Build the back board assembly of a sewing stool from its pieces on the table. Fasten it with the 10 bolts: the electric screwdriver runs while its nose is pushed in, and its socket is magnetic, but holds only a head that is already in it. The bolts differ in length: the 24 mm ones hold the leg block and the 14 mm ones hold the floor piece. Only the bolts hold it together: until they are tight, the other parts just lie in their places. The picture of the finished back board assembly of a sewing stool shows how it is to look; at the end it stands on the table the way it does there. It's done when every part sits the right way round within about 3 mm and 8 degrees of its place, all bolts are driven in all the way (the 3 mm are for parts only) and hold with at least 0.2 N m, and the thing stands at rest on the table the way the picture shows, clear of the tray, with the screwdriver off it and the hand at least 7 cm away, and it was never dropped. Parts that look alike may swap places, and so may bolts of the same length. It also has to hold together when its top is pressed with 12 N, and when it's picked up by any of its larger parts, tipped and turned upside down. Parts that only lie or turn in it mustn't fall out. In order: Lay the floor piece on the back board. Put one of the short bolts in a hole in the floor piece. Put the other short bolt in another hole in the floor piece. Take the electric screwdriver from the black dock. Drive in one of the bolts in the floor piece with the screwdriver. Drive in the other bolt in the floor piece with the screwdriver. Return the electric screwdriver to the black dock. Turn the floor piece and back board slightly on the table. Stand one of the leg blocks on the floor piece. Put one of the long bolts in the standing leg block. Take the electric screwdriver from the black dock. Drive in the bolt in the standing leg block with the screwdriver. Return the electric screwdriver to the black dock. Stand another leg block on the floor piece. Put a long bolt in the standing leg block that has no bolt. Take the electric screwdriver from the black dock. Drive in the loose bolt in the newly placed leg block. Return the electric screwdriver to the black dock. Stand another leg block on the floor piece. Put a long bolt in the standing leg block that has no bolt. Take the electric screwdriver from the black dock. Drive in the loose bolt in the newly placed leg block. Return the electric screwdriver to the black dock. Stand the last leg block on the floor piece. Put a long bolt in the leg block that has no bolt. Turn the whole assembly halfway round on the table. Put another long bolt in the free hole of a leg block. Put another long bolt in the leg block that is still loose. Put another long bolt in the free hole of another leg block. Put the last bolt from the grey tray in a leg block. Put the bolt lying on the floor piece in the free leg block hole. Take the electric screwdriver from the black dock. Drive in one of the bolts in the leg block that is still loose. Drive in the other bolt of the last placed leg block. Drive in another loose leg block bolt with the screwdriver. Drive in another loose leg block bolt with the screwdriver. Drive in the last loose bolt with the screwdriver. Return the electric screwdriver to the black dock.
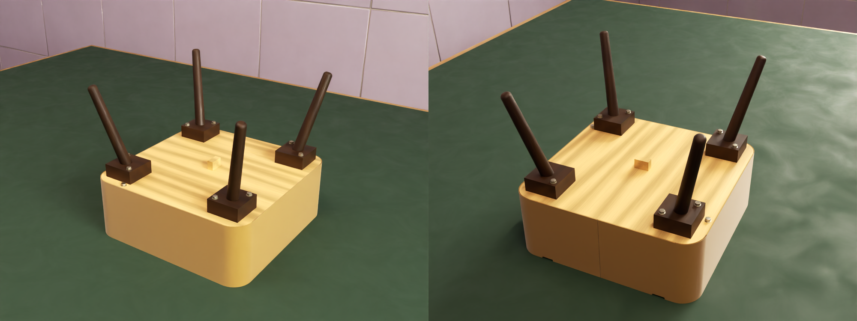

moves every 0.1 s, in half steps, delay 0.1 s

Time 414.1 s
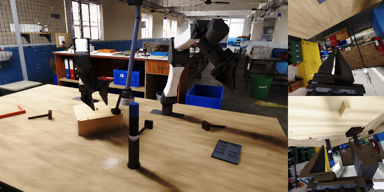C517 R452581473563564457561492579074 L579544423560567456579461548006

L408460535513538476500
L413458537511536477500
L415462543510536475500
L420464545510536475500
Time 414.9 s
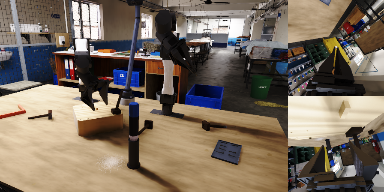C517 R452581473563564457561492579074 L544531436550558436575434499006

L447472555505536473500
L449472554505536473500
L454476557505536473500
L458478555503534471500
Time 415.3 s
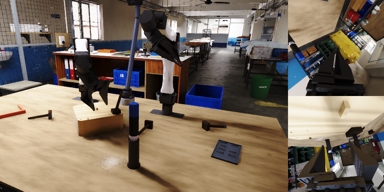C517 R452581473563564457561492579074 L535527444544554428563425482006

L464480555503534471500
L470482553501534472500
L481484543501526478500
L492490526499514485500
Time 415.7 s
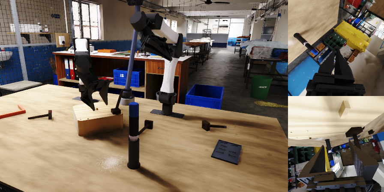C517 R452581473563564457561492579074 L527523453534549420545416468006

hold
L504500505
hold
hold
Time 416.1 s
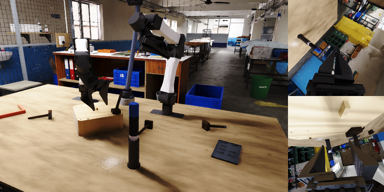C517 R452581473563564457561492579074 L525523456532547418539414466006

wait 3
L495494517499510490500
L487488534500522481500
L481484547498532475500
L482484551496534472500
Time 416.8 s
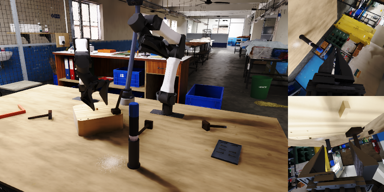C517 R452581473563564457561492579074 L523521459527545415530412463006

L488488549496534470500
L489492548494534470500
L494492544494534470500
L496494544491534469500
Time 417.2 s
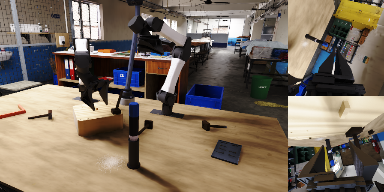C517 R452581473563564457561492579074 L520519467515540410510408461006

L499494539489532470500
L498498537489532470500
L499500534489532470500
L499502534487534469500
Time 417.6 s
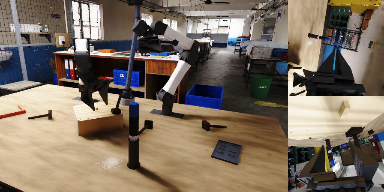C517 R452581473563564457561492579074 L518518475498532405484407468006

L501504532486534471500
L501504527484532472500
L501504521482532473500
L502506518480532473500
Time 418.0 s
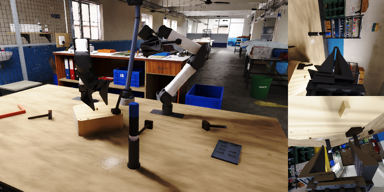C517 R452581473563564457561492579074 L517519480483527405465408480006

L498508518479532476500
L496508518479532478500
L493510517477532478500
L492514513477530478500
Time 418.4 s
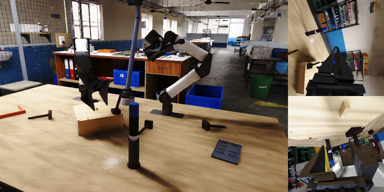C517 R452581473563564457561492579074 L517520484466519408450413501006

L478522516481528475500
L457526524484526474500
L433534528493518468500
L422544525499510462500
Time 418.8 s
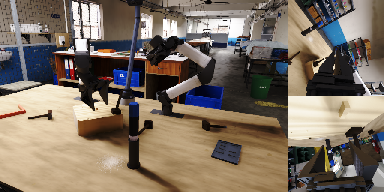C517 R452581473563564457561492579074 L512523487451515414440422521006

L409554524504506458500
L410564521510504456500
L410574517514504457500
L414582514517504458500
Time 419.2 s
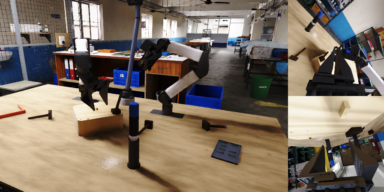C517 R452581473563564457561492579074 L498532491452528417424439522006

L420586509518504462500
L429588504517504464500
L432598499518504462500
L436604493521504463500
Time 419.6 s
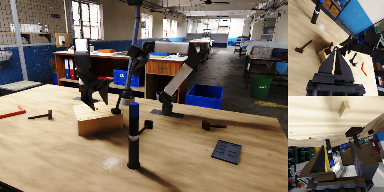C517 R452581473563564457561492579074 L484546493461548421412457518006

L441608489523504464500
L447610487524502466500
L459604487521502469500
L474592486519502474500
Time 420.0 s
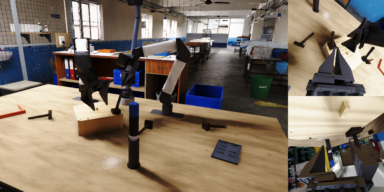C517 R452581473563564457561492579074 L472565492472566430404475514006

L486572486514502485500
L492554484507500491500
L495542485
L497534484
